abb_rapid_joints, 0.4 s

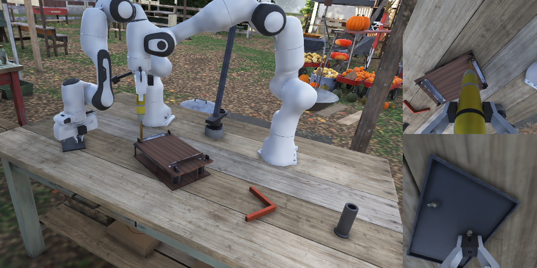R joints -23 24 4 148 -10 9 -92, 469 -492 16, 0 0 -100, -99 15 0, 2. L joints 46 18 12 102 -4 62 10, 409 -169 288, -1 2 -100, -75 -66 -1, 34. Camera 1263 511 648, -82 -38 -43, -45 89 8
T_ROB_R: MoveAbsJ [-23.3,23.7,3.6,147.6,-9.5,9.0,-92.1], vmax, fine, tool0;
T_ROB_R: g_MoveTo 1.7;
T_ROB_L: MoveAbsJ [46.2,17.7,11.6,101.8,-3.8,61.7,10.4], vmax, fine, tool0;
T_ROB_L: g_MoveTo 33.7;

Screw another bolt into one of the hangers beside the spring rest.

T_ROB_R: g_MoveTo 0.0;
T_ROB_L: MoveAbsJ [46.3,17.8,11.6,101.9,-3.9,61.4,10.6], vmax, fine, tool0;
T_ROB_L: g_MoveTo 0.0;
